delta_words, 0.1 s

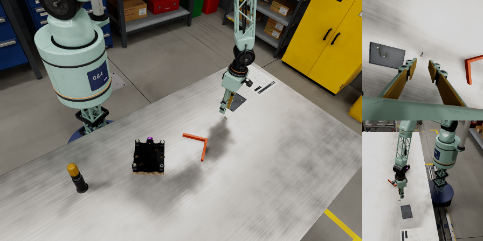R 332 928 895, -1 100 -3, -60 -3 -80, 44. Base. Camera 1011, 7 76 64, 100 -9 0

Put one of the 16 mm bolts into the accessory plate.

R right 6 down 5 away 4 tipaway 1 cw 9 tipright 1 B500500500
